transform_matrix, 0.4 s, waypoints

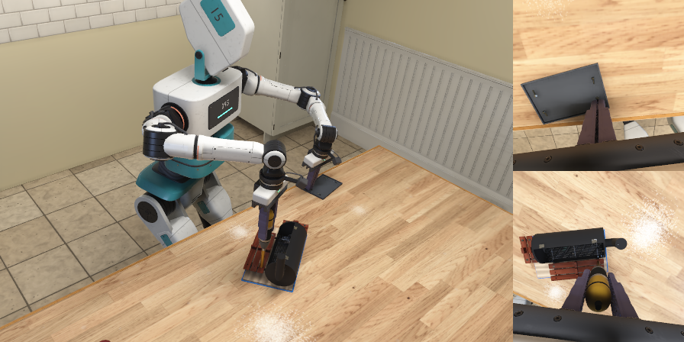R 504 -345 190, -1 -1 -100, 0 -100 1, 36. L 442 171 17, -16 4 -99, -30 -96 1, 2. Base. Camera 935 -1310 1094, -37 75 -55, 88 48 6
right matrix: 1.000 0.003 -0.007 0.504 0.003 -1.000 -0.013 -0.345 -0.007 0.013 -1.000 0.190; gripper: 0.036
left matrix: 0.941 -0.296 -0.163 0.442 -0.293 -0.955 0.044 0.171 -0.168 0.007 -0.986 0.017; gripper: 0.002
base: 0.000 0.000 0.000

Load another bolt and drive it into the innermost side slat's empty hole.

right matrix: 1.000 0.002 0.005 0.501 0.002 -1.000 -0.005 -0.346 0.005 0.005 -1.000 0.189; gripper: 0.026
left matrix: 0.941 -0.296 -0.163 0.442 -0.293 -0.955 0.044 0.171 -0.169 0.006 -0.986 0.015; gripper: 0.000
